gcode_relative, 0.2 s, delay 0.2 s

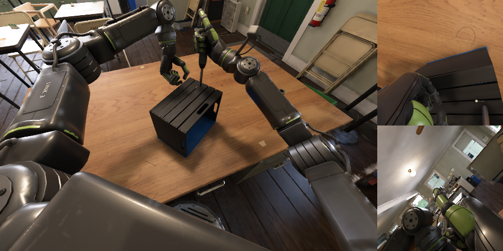R 561 208 405, -31 95 11, 94 28 17, 0, tips 64 95 80, 22 35 64, 5 32 57, -11 29 54, -28 42 69. L 529 205 252, -15 -78 -61, 28 -62 73, 2, tips 18 -35 107, 18 -60 108, 6 -44 74, -10 -40 66, -21 -39 60. Base. Camera 94 27 602, 55 20 -81, 35 -94 0

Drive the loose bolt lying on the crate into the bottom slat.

T1 G91 G1 X-0.3 Y0.6 Z-1.3
T2 G91 G1 X0.0 Y0.0 Z0.0 A0.0 B0.0 C0.0 S2.0
